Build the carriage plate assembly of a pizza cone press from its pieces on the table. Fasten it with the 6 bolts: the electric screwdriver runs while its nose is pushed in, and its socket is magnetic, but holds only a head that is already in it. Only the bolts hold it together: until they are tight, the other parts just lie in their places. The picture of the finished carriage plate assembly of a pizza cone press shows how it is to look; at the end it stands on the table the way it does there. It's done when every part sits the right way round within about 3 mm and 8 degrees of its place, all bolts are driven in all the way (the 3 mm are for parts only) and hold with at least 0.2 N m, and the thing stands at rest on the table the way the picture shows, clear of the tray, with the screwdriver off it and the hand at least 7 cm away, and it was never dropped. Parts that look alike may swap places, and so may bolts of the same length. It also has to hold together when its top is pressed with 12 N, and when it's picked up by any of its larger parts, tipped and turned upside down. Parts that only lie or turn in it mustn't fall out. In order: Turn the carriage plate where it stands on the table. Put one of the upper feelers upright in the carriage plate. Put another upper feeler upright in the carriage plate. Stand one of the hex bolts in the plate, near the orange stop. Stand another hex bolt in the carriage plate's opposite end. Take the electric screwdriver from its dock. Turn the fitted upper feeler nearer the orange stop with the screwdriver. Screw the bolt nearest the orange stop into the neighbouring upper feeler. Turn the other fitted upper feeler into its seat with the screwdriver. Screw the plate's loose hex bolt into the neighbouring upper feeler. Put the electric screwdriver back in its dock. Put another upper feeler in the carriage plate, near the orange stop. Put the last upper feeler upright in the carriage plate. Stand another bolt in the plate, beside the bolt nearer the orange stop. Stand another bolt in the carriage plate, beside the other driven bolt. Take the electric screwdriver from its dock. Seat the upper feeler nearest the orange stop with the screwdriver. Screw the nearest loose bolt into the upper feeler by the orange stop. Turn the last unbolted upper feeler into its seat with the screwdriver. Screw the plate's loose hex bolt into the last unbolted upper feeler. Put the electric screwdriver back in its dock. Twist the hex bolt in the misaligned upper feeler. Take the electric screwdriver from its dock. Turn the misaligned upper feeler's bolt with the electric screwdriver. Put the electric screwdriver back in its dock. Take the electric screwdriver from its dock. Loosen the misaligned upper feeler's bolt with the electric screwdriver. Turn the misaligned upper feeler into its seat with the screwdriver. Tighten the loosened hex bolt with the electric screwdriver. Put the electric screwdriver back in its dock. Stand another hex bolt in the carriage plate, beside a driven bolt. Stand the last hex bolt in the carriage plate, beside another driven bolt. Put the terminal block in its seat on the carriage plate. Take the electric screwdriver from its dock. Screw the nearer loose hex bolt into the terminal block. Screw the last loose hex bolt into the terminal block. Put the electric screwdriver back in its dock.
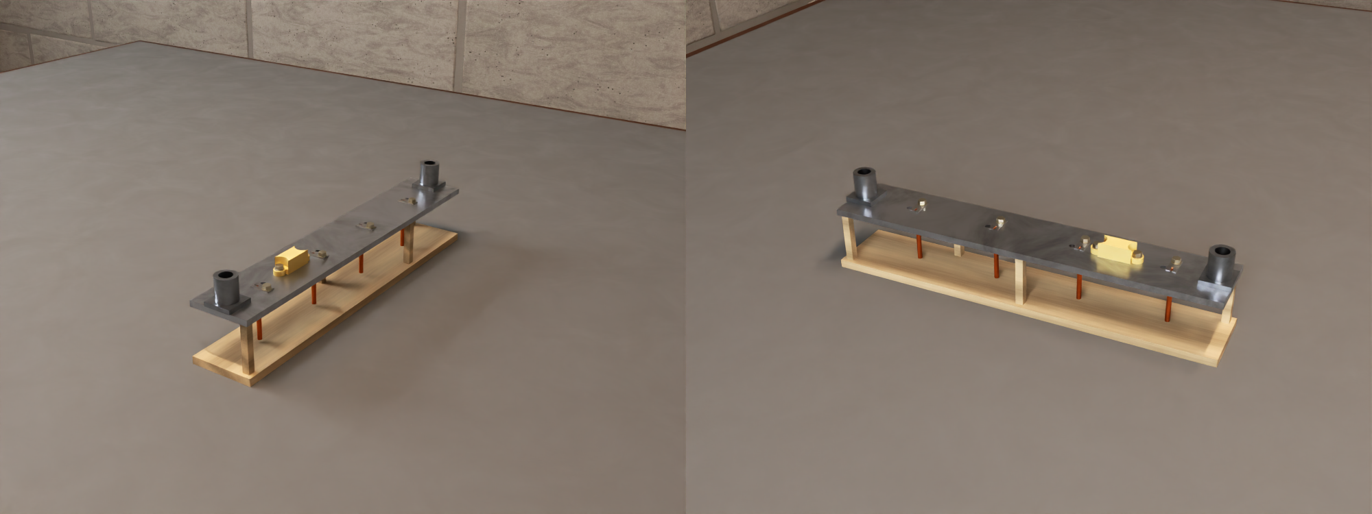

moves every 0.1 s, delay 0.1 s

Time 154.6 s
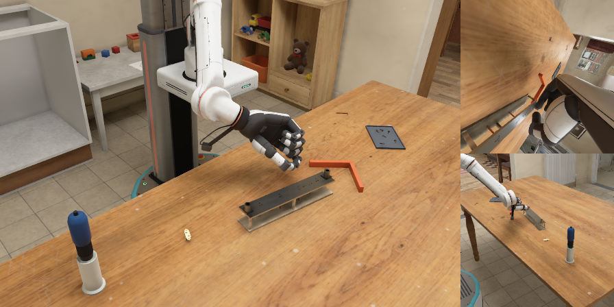C534 R547659475567543439554528579000t525551655i525583656m509562605r486557594l470556585e482550562

R515500516495487512500
R515500516495487511500
R515498515495487511500
R515498516495487511500
